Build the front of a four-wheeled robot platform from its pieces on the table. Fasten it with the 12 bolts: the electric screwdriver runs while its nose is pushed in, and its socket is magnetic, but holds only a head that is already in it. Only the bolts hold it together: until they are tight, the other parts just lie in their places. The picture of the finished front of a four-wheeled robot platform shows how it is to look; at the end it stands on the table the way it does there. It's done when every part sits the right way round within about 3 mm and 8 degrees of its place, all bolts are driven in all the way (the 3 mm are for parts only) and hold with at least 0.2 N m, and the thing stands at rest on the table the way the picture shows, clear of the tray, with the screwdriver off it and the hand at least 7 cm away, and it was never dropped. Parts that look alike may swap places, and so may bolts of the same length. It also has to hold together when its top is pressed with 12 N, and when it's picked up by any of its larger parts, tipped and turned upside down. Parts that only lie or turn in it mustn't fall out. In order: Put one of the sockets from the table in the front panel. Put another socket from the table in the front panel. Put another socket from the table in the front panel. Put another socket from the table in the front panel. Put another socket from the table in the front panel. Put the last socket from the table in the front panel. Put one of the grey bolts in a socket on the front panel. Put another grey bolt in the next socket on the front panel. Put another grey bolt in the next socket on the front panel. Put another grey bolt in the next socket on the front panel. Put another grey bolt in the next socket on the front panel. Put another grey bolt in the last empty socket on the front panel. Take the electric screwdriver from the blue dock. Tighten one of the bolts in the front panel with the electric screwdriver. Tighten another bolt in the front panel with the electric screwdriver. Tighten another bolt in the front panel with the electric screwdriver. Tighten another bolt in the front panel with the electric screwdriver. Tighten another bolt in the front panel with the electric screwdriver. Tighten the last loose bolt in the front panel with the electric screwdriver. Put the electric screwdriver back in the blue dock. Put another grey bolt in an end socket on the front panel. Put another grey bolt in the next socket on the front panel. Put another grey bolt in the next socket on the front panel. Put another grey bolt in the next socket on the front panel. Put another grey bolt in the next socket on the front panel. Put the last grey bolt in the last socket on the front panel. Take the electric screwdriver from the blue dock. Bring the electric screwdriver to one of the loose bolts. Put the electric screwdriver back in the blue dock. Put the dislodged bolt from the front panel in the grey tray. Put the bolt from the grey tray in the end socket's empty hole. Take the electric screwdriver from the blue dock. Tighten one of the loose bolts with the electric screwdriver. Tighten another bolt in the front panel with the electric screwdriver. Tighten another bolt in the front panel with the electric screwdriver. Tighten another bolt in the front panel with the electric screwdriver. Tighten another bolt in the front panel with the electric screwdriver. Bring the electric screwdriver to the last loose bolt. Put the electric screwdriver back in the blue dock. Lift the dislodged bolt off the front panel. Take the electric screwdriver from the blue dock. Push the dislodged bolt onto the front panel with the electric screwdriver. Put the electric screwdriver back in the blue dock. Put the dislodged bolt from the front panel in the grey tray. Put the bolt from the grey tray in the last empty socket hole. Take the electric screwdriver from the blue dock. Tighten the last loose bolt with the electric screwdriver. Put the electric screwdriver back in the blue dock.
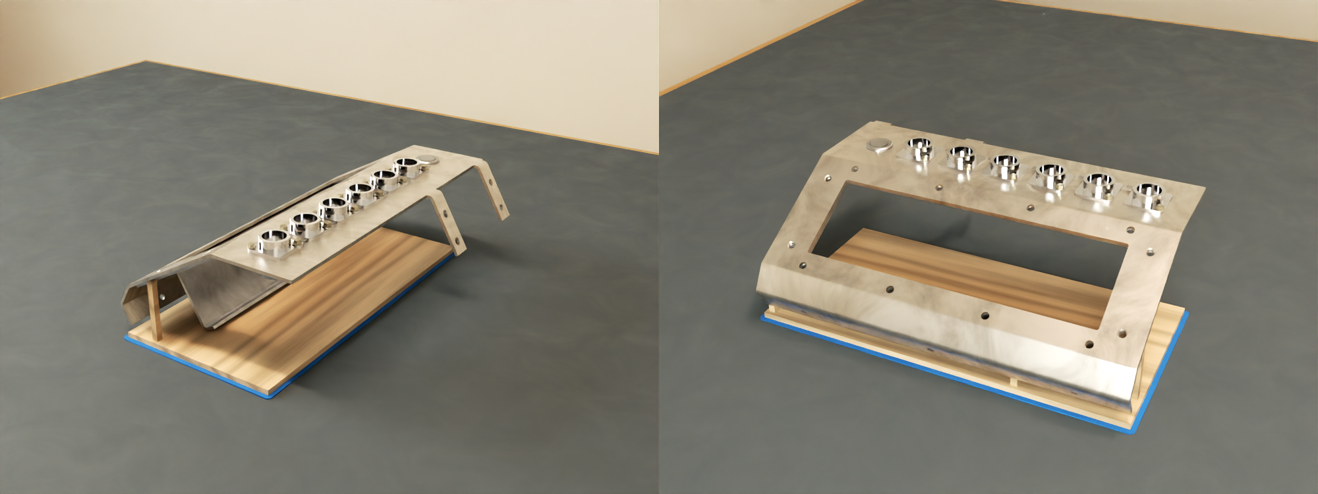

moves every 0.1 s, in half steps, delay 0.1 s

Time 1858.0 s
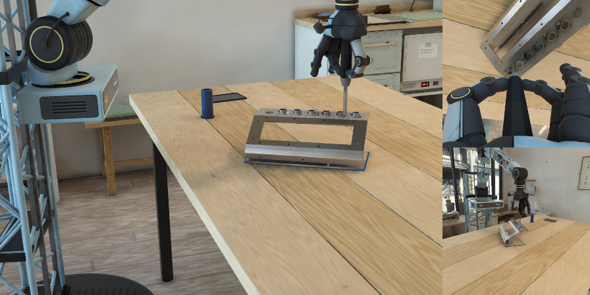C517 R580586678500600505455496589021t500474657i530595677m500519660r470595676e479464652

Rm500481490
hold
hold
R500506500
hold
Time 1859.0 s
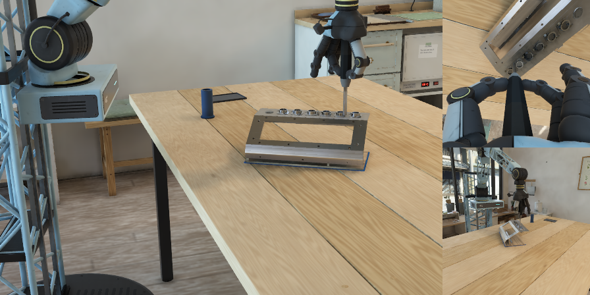C517 R580587678500600505455496589021t500474657i530595677m500519659r470595676e479464652

hold
R500506500
hold
R500506500
hold
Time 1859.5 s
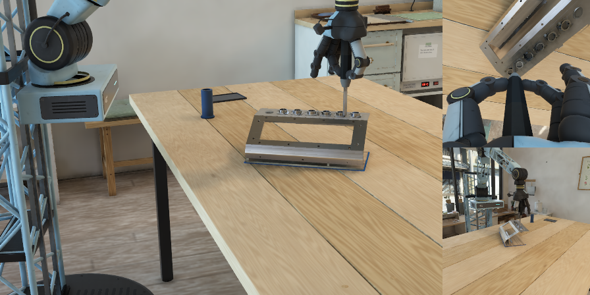C517 R580587678500600505455496589021t500474657i530595677m500519659r470595676e479464652

R500506500
hold
hold
hold
hold
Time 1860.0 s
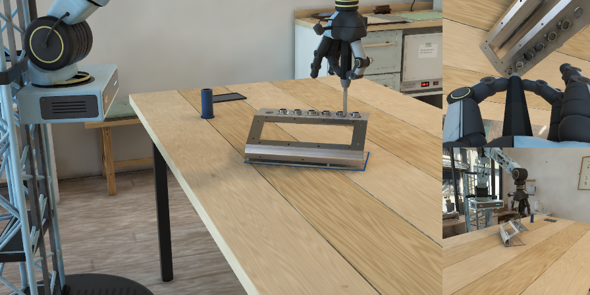C517 R580587678500600505455496589021t500474657i530595677m500519659r470595676e479464652

R500506500
hold
R500506500
hold
hold
